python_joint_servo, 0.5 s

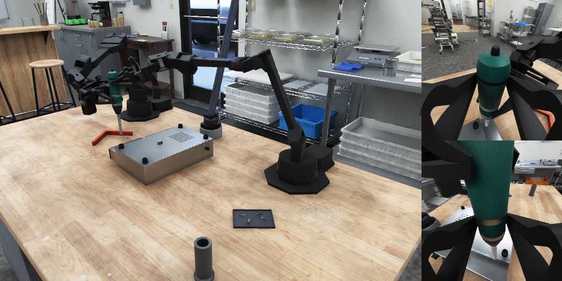R joints 28 21 84 75 76 77, 398 -71 243, -30 90 -31, 95 32 1, 37. L joints 69 24 67 -64 43 -109, 396 -71 308, 83 -47 -31, -49 -87 1, 37. Camera 943 953 587, -64 -65 -41, -71 71 -2
right.servo_j([0.496, 0.370, 1.468, 1.303, 1.328, 1.352])
right.gripper.move(0.037)
left.servo_j([1.211, 0.422, 1.169, -1.115, 0.748, -1.898])
left.gripper.move(0.037)

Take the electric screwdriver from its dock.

right.servo_j([0.496, 0.378, 1.468, 1.292, 1.329, 1.352])
right.gripper.move(0.027)
left.servo_j([1.211, 0.408, 1.169, -1.125, 0.748, -1.897])
left.gripper.move(0.062)
